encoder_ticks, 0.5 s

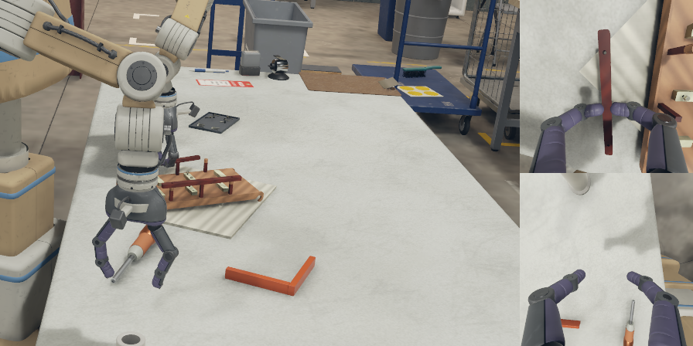R joints 95 32 -121 50 -69 21 -70, 490 -419 112, 0 0 -100, -100 -2 0, 62, tips 0 -40 146, 0 39 146. L joints 81 33 -115 119 -69 -24 -50, 284 247 25, 4 4 -100, 72 -69 0, 8, tips 0 13 129, 0 -11 129. Torso joints 514. Base. Camera 927 -1496 739, -22 91 -36, 96 26 9
3131,2410,669,2614,1263,2288,1254,62,0,-40,146,0,39,146,2968,2427,743,3397,1264,1771,1474,8,0,13,129,0,-11,129,514,0,0,2048

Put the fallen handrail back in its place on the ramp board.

3130,2410,669,2613,1264,2288,1254,62,0,-40,146,0,39,146,3118,2464,762,3506,1230,1918,1543,0,0,8,127,0,-4,126,514,0,0,2048
